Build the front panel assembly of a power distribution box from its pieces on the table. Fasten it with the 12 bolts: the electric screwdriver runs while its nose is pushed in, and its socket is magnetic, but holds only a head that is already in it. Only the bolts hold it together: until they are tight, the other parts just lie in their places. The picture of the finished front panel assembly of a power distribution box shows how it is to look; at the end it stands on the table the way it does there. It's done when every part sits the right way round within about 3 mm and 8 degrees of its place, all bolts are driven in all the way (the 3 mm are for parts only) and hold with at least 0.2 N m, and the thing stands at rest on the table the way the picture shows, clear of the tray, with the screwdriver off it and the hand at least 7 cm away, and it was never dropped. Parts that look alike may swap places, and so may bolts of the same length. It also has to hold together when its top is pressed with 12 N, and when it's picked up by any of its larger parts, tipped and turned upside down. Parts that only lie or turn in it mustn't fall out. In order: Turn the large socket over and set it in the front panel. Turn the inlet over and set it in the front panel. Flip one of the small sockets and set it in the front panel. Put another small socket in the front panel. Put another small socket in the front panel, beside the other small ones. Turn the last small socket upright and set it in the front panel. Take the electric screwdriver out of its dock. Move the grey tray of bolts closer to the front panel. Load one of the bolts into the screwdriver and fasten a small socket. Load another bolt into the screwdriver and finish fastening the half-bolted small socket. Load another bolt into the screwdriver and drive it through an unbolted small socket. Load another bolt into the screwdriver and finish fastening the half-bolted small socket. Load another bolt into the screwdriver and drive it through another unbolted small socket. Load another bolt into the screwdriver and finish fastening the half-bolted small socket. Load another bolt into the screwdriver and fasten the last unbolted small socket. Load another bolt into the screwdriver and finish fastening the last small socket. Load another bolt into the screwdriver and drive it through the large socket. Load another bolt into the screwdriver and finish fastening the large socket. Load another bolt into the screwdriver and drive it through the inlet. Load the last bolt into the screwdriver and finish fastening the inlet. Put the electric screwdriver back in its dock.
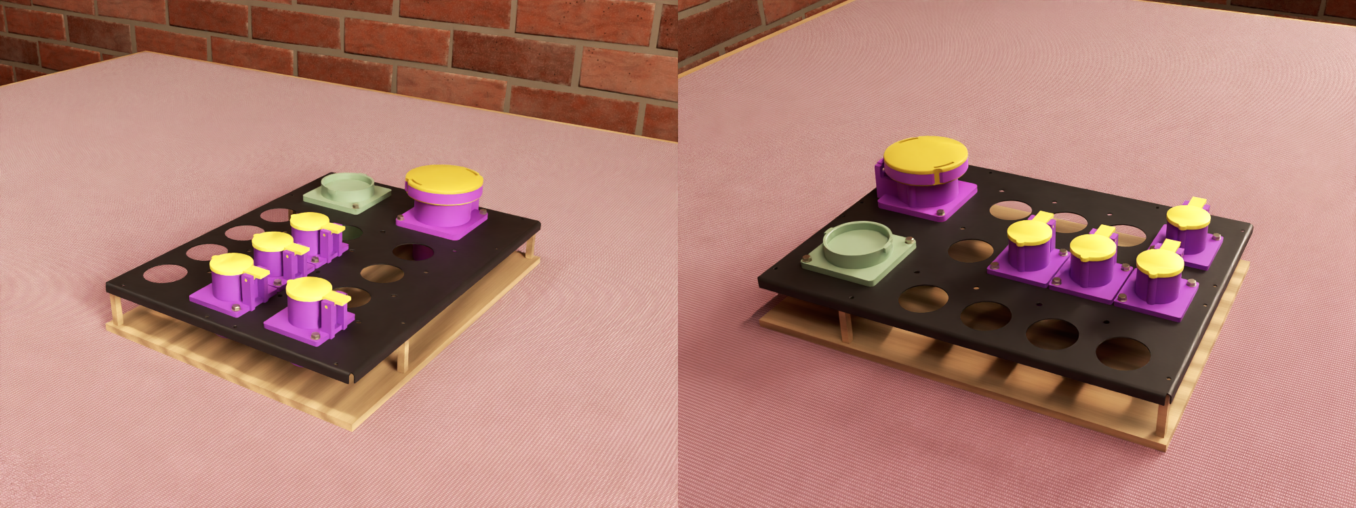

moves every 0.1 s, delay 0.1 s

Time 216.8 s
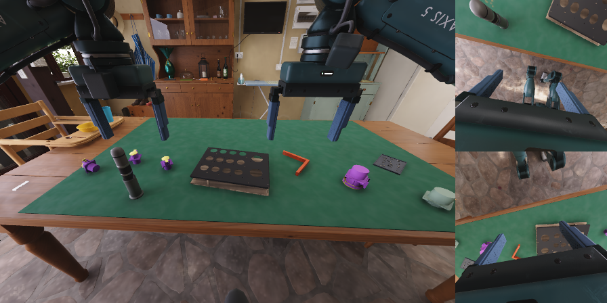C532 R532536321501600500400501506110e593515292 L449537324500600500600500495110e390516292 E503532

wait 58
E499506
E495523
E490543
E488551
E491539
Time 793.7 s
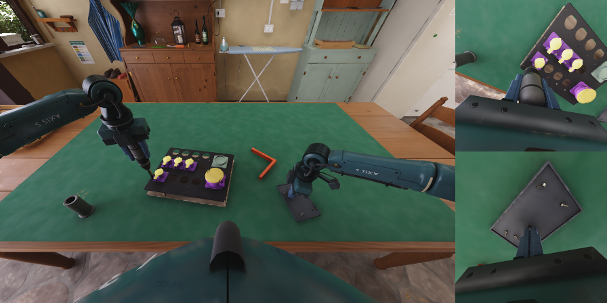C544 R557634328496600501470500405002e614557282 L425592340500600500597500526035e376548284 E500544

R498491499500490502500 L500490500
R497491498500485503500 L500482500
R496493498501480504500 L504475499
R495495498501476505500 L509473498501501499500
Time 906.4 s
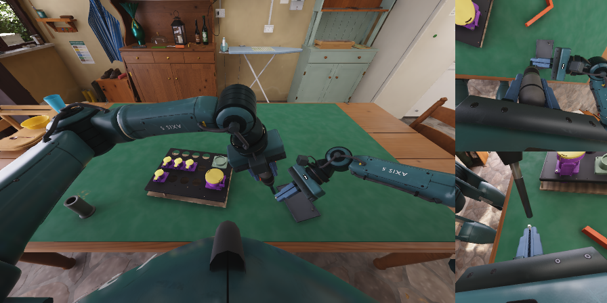C544 R538620317430569481475501597002e620558271 L522583312539591511592460503035e427548314 E500544

L505508499
R500499500 L503506500
L502504501
L501502500
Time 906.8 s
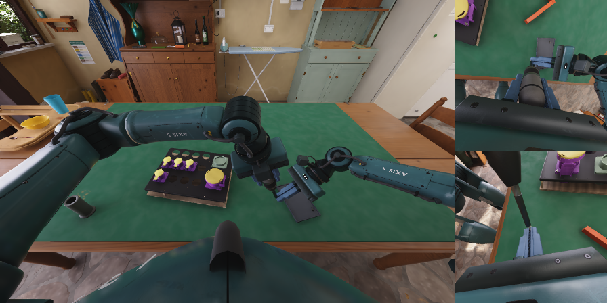C544 R538620317430569481475501597002e620558271 L523587311539591511592460503035e428549314 E500544

hold
L500501500
L499501500
L498502500
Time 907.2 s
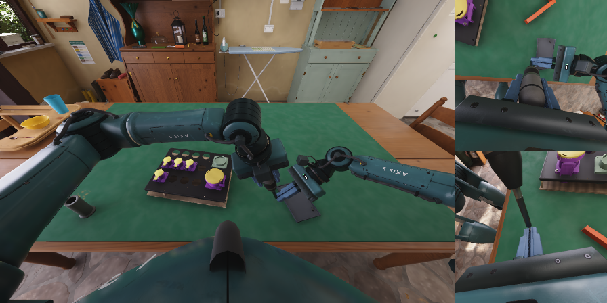C544 R538620317430569481475501597002e620558271 L524587312539591511592460503035e428550314 E500544

L498502499
hold
hold
L500501500
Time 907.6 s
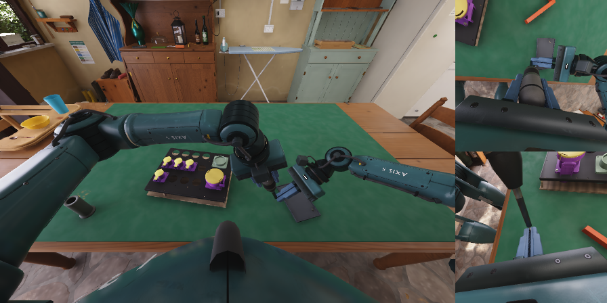C544 R538620317430569481475501597002e620558271 L523587311540591511591459502035e427550314 E500544

L500501500499497500500
L499501500497491497500
L497502499494485494500
L496502499493483493500
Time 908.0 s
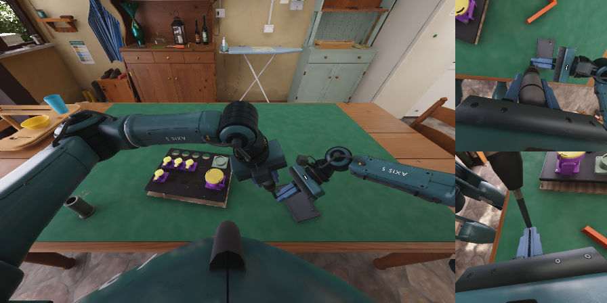C544 R538620317430569481475501597001e620558271 L523588311542590512589457511035e425552314 E500544

L496502499492483494500
L496502499492484494500
L497502499492483495500
L498501499492484496500
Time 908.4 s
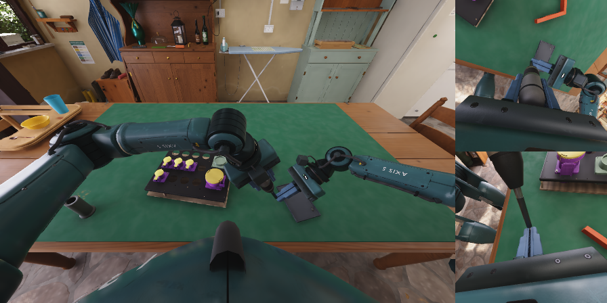C544 R538620317430569481475501597002e620558271 L521589311548587513578451538035e421557312 E500544

L500500500491484498500
R500500500500500501500 L501500500491484498500
L501500500491483498500
R500499500 L500500500491483498500
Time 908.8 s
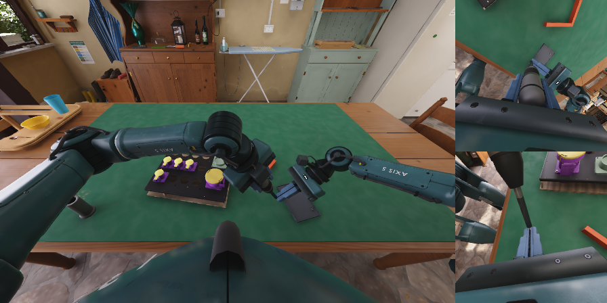C544 R538620317430568481475501597001e620558271 L521589311549586513564454561035e422559311 E500544

L500499501491484498500
L500499501491484498500
L500500501491483498500
L500500500491483498500
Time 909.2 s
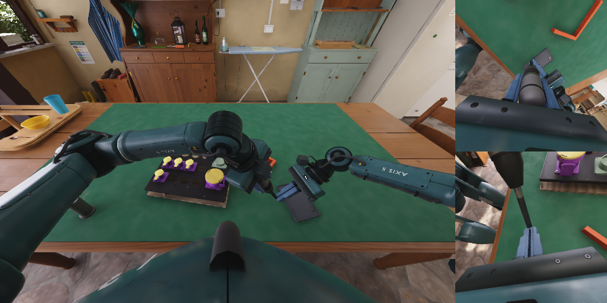C544 R538620317430568481475501597001e620558271 L521588311549586513546462580035e422561311 E500544

L500500500492486498500
hold
L500500500499498500500
hold
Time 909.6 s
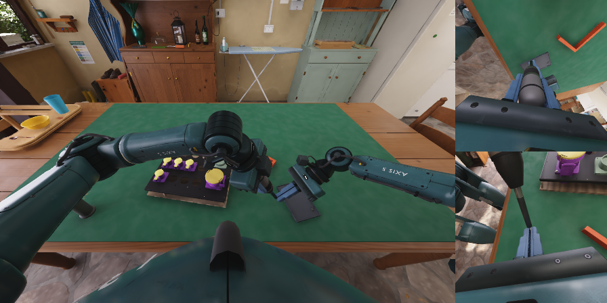C544 R538620317430568481475501597002e620558271 L522588311549586513531469590035e423563311 E500544

hold
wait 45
R500500500500500500514
R500500500500500500507
hold
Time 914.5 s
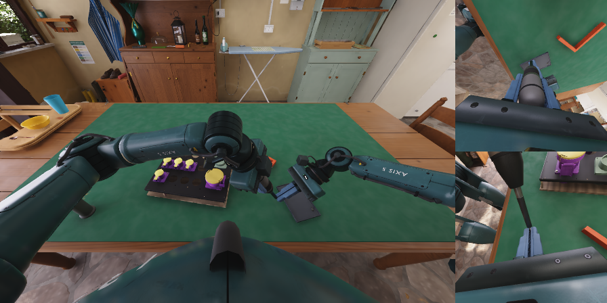C544 R538620317430568481475501597008e620558271 L521589311548587513532469590035e423563311 E500544

hold
hold
R502499500
R505498500500500498500 L499498500
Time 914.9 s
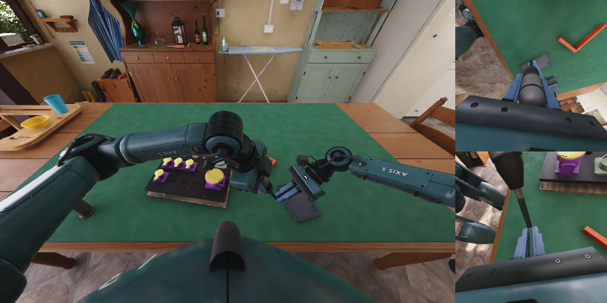C544 R538619317430568481475501597008e621558271 L522589311548587513532469590035e423563311 E500544

R511498500500501495500 L498496500
R516500500500502491510 L497494500
R522503500500504486500 L494489501500502501500
R527506500501506481500 L490484504501505503500
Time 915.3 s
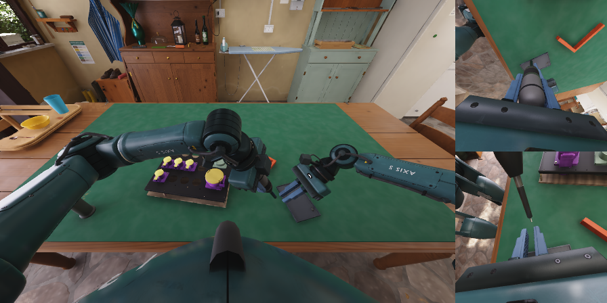C544 R543619317436575483477503597017e622556270 L521587311548587513532469589035e422562311 E500544

R532509498501508476500 L483479509503509506500
R536511497502509473500 L477477515504513509500
R537512497503509473500 L470476522504517512500
R536512498504509474500 L465478529504520513500
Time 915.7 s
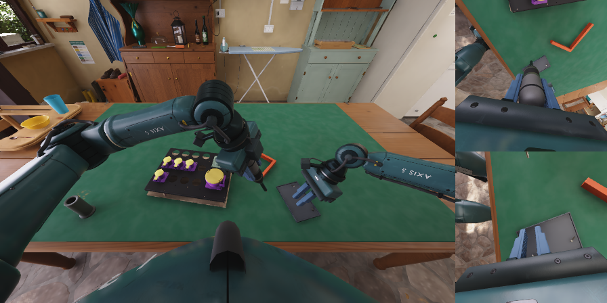C544 R559624316468594491492506599018e624551266 L511578318538592509552470580035e418552312 E500544

R531513498504509477500 L460484534503523514500
R526514498504507480500 L457491537503524514500
R519513498503505486500 L456498538502524514500
R512511499502503491500 L458503537501524513500
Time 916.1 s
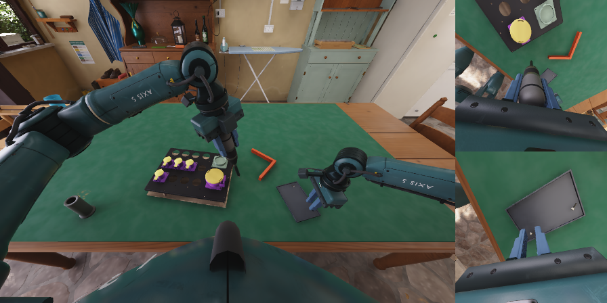C544 R570629315496600499504502600018e624551266 L493574332521598502580482556035e414544311 E500544

R506508499501502495500 L462509533500523512500
R502506500 L467514529500520510500e496488499
R500503500 L475518522500515508500
L483520515500511506500
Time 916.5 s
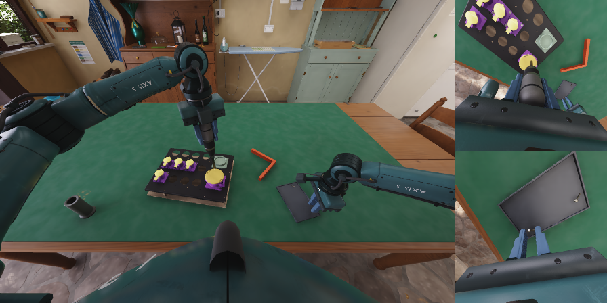C544 R572633315500600500506500600018e623553267 L479580345506600498595495531035e412542311 E500544

L491520507500506504500
L496516502500503501500
L499511499500501500500
L500506498
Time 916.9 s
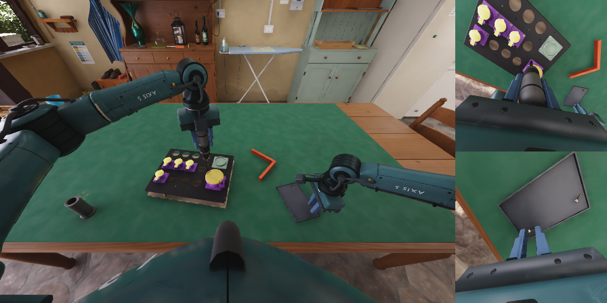C544 R572633315500600499506501600018e623553267 L477587346503600497597498525035e411545311 E500544

hold
hold
L500499500
hold
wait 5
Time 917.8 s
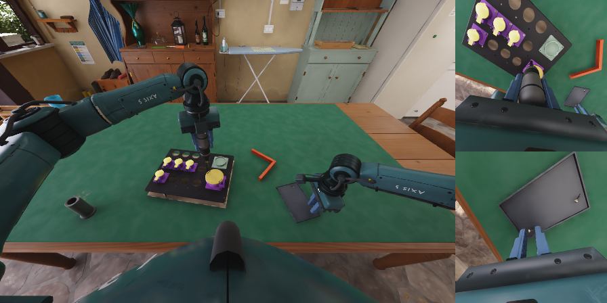C544 R572633315500600499506500600018e623553267 L477588346503600497597498525035e411545311 E500544

hold
hold
hold
hold
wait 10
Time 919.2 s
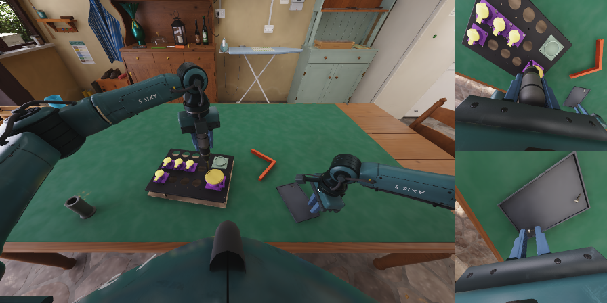C544 R572633315500600499506500600018e623553267 L477588346503600497597498525035e411545311 E500544

hold
hold
hold
hold
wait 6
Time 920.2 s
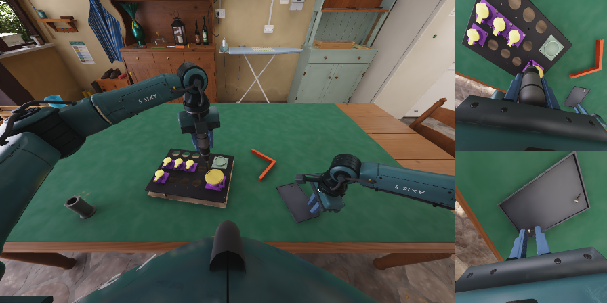C544 R572633315500600499506501600018e623553267 L477588346503600497597498525035e411545311 E500544

hold
hold
hold
hold
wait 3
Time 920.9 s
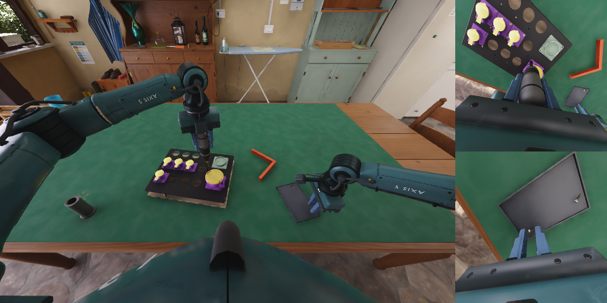C544 R572633315500600499506501600018e623553267 L477588346503600497597498525035e411545311 E500544

hold
hold
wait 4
R499500501499501500493
R498499503499503499500
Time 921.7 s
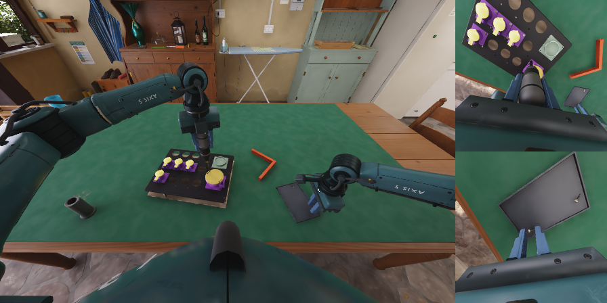C544 R572633315500600499506501600017e623553267 L477588346503600497597498525035e411545311 E500544

R498497507499506498500
R497496511498509497500
R496495515497512496500
R494494519497516495500
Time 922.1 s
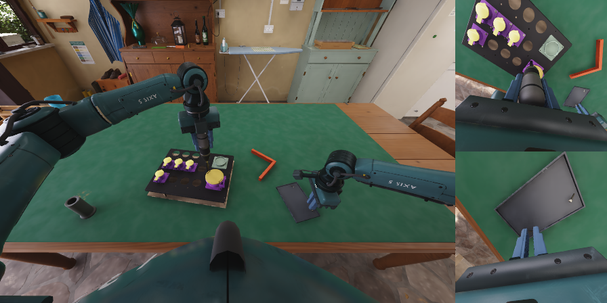C544 R571632319503600496516503599011e620554273 L477588346503600497597498525035e411545311 E500544

R492493521497520494500
R491492523497522492500
R491493524497522492500e478500531
R492495523497521492500
